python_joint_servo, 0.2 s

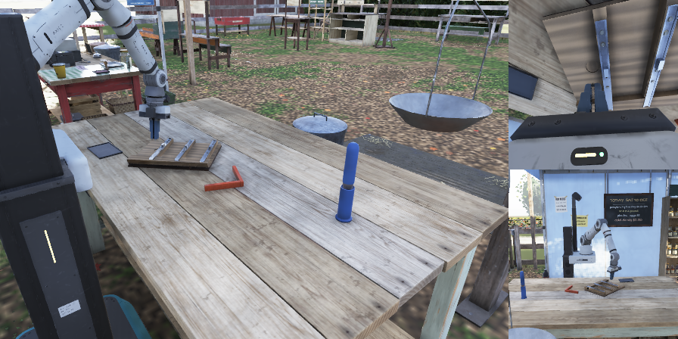R joints 62 55 93 -1 44 -12, 310 -468 82, -11 18 -98, -76 -65 -3, 5. Torso joints 585. Base. Camera -992 23 578, 72 -54 -44, -61 -80 0
arm.servo_j([1.075, 0.958, 1.625, -0.015, 0.766, -0.202])
arm.gripper.move(0.005)
torso.move(0.585)
base.move(0.000, 0.000, 0.000)

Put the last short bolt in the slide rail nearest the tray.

arm.servo_j([1.104, 0.936, 1.689, -0.043, 0.628, -0.270])
arm.gripper.move(0.000)
